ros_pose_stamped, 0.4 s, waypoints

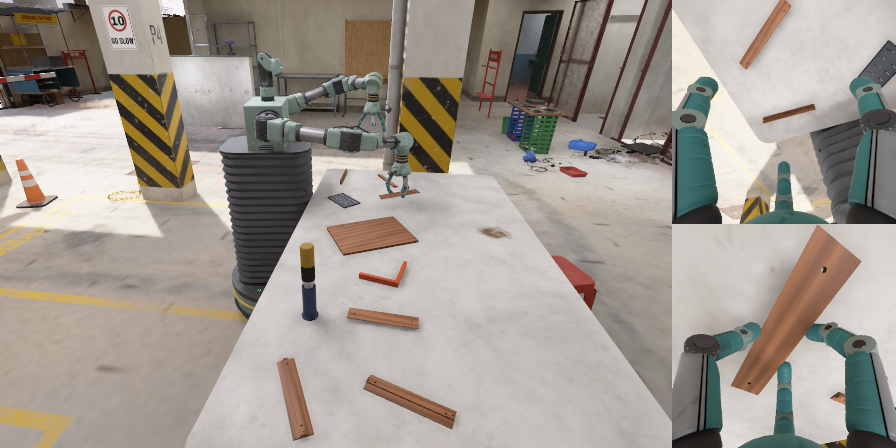R 638 -202 63, 1 0 -100, -33 95 -1, 54, tips 0 -37 147, 30 18 147, -29 17 146. L 533 98 279, 0 0 -100, 0 -100 0, 142, tips 0 82 147, 71 -41 147, -71 -41 147. Base. Camera 299 -1728 702, 2 88 -47, 100 -3 0
right_pose: {position: {x: 0.6379, y: -0.2019, z: 0.0628}, orientation: {x: -0.165, y: 0.986, z: -0.003, w: 0.003}}
right_gripper: {position: 0.0539}
right_thumb: {thumb_x: 0.0000, thumb_y: -0.0368, thumb_z: 0.1472}
right_index: {index_x: 0.0295, index_y: 0.0176, index_z: 0.1468}
right_middle: {middle_x: -0.0288, middle_y: 0.0174, middle_z: 0.1462}
left_pose: {position: {x: 0.5331, y: 0.0983, z: 0.2795}, orientation: {x: 1.000, y: -0.001, z: -0.001, w: 0.001}}
left_gripper: {position: 0.1421}
left_thumb: {thumb_x: 0.0000, thumb_y: 0.0820, thumb_z: 0.1466}
left_index: {index_x: 0.0711, index_y: -0.0410, index_z: 0.1465}
left_middle: {middle_x: -0.0711, middle_y: -0.0410, middle_z: 0.1465}
base: {forward: 0.0000, left: 0.0000, turn_left: 0.000}

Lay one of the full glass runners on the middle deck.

right_pose: {position: {x: 0.6387, y: -0.2020, z: 0.0954}, orientation: {x: -0.165, y: 0.986, z: -0.003, w: 0.003}}
right_gripper: {position: 0.0387}
right_thumb: {thumb_x: 0.0000, thumb_y: -0.0282, thumb_z: 0.1454}
right_index: {index_x: 0.0282, index_y: 0.0118, index_z: 0.1460}
right_middle: {middle_x: -0.0276, middle_y: 0.0116, middle_z: 0.1460}
left_pose: {position: {x: 0.5332, y: 0.0983, z: 0.2794}, orientation: {x: 1.000, y: -0.001, z: 0.000, w: 0.001}}
base: {forward: 0.0000, left: 0.0003, turn_left: 0.000}
